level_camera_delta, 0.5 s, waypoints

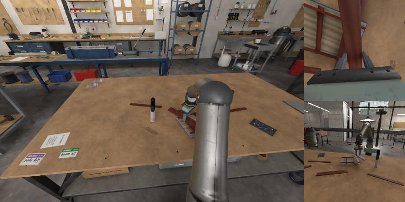R 253 596 602, -1 100 1, -70 0 -72, 47. Base. Camera 1458, 0 60 80, 100 0 0

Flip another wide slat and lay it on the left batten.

R580526526499548500493 B500500500
